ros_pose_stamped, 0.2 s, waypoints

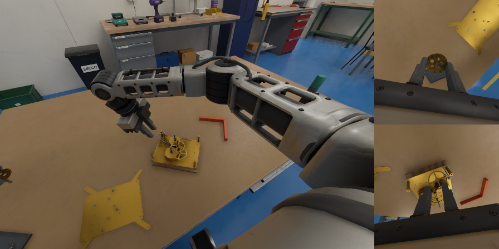R 480 -59 118, -4 -36 -93, 79 -58 19, 22. L 419 298 197, 4 -8 -100, -93 -37 -1, 37. Base. Head -25 45. Camera 114 -34 495, 64 -30 -71, -42 -91 0
right_pose: {position: {x: 0.4801, y: -0.0589, z: 0.1184}, orientation: {x: 0.883, y: 0.432, z: -0.099, w: 0.153}}
right_gripper: {position: 0.0224}
left_pose: {position: {x: 0.4193, y: 0.2982, z: 0.1966}, orientation: {x: 0.827, y: -0.561, z: 0.038, w: 0.021}}
left_gripper: {position: 0.0372}
base: {forward: 0.0000, left: 0.0000, turn_left: 0.000}
head: {pan: -0.431, tilt: 0.786}

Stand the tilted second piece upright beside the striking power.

right_pose: {position: {x: 0.4798, y: -0.0642, z: 0.1024}, orientation: {x: 0.883, y: 0.432, z: -0.098, w: 0.153}}
right_gripper: {position: 0.0174}
left_pose: {position: {x: 0.4193, y: 0.2982, z: 0.1967}, orientation: {x: 0.827, y: -0.561, z: 0.038, w: 0.021}}
left_gripper: {position: 0.0276}
base: {forward: -0.0002, left: 0.0000, turn_left: 0.000}
head: {pan: -0.429, tilt: 0.785}
